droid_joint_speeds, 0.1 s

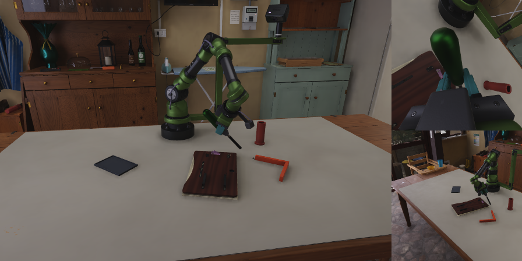R joints -48 38 -36 94 -16 119 88, 282 157 130, -64 -8 -77, -65 58 49, 33. Camera 1257 -93 507, -92 14 -36, 15 99 0

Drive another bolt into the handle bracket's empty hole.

[-0.18, -0.23, -0.23, 0.50, 0.85, -0.69, 0.40, 1.00]
